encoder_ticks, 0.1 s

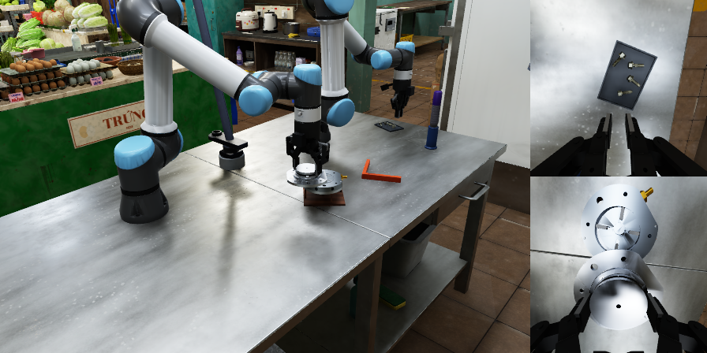R joints 28 8 113 121 90 111, 434 -68 142, 0 -1 -100, 99 12 -1, 69. L joints -75 -4 135 132 90 -75, 287 739 86, 0 0 -100, 0 100 0, 19. Camera 1184 -959 673, -65 62 -43, 70 71 -4
2369,2141,3331,3423,3074,3315,69,1198,2008,3586,3545,3073,1200,19

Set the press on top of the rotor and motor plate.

2396,2156,3311,3423,3067,3369,59,1197,2008,3586,3545,3072,1200,19
